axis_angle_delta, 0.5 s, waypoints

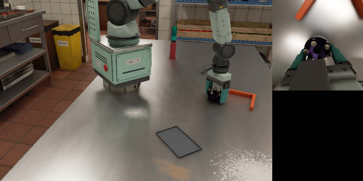R 288 -371 783, 0 0 -100, -8 -100 0, 83. Camera -540 -1012 1318, 47 76 -46, 85 -53 0

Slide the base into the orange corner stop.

position: 4.6 -3.6 0.2; rotation: -0.04 -0.05 -1.00 6.1; gripper: 7.3
